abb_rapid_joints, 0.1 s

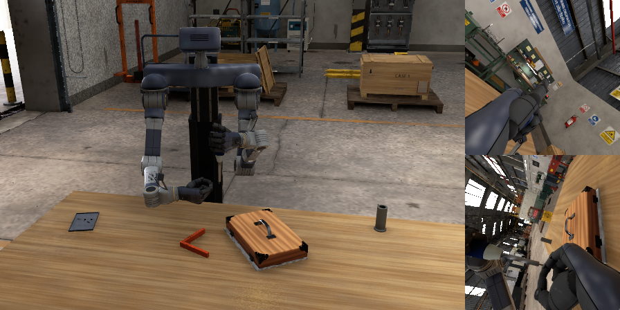R joints 2 32 -14 54 102 -87 15, 469 58 185, -64 71 27, 68 70 -23, 0, tips 18 40 105, 20 50 108, 7 45 63, -10 43 56, -22 42 51. L joints -6 21 17 108 81 -71 33, 475 41 381, -11 -99 12, -98 10 -15, 0, tips 64 -96 80, 22 -38 74, 5 -36 74, -11 -34 73, -29 -46 76. Torso joints 554. Base. Camera 2188 179 946, -93 -2 -35, -2 100 -1
T_ROB_R: MoveAbsJ [2.1,31.8,-14.2,53.9,102.4,-87.1,15.0], vmax, fine, tool0;
T_ROB_R: g_MoveTo 0.0;
T_ROB_R: Set_thumb [18.3,40.2,105.5];
T_ROB_R: Set_index [19.6,50.1,107.8];
T_ROB_R: Set_middle [6.6,44.8,62.9];
T_ROB_R: Set_ring [-9.8,43.3,55.8];
T_ROB_R: Set_little [-21.8,41.9,51.1];
T_ROB_L: MoveAbsJ [-6.1,21.0,16.9,107.8,81.2,-70.7,33.4], vmax, fine, tool0;
T_ROB_L: g_MoveTo 0.0;
T_ROB_L: Set_thumb [63.8,-95.9,79.6];
T_ROB_L: Set_index [21.8,-38.2,74.4];
T_ROB_L: Set_middle [4.9,-36.1,74.3];
T_ROB_L: Set_ring [-11.0,-34.3,73.0];
T_ROB_L: Set_little [-28.7,-45.5,75.6];
Set_torso [554.0];
Set_base [0.0,0.0,0.0];

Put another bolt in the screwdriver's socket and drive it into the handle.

T_ROB_R: MoveAbsJ [2.3,35.4,-16.4,51.7,102.9,-85.0,23.0], vmax, fine, tool0;
T_ROB_R: Set_thumb [19.1,43.0,103.5];
T_ROB_R: Set_index [20.3,45.3,105.0];
T_ROB_R: Set_middle [6.6,44.6,63.2];
T_ROB_R: Set_ring [-9.9,43.5,55.6];
T_ROB_R: Set_little [-21.1,41.0,51.6];
T_ROB_L: MoveAbsJ [-3.1,24.1,18.5,100.9,81.3,-71.2,28.7], vmax, fine, tool0;
T_ROB_L: Set_thumb [63.9,-95.9,79.5];
T_ROB_L: Set_index [22.2,-39.2,69.4];
T_ROB_L: Set_middle [5.0,-38.7,66.9];
T_ROB_L: Set_ring [-11.3,-36.6,66.3];
T_ROB_L: Set_little [-28.7,-44.9,73.8];
Set_base [0.0,0.1,0.0];
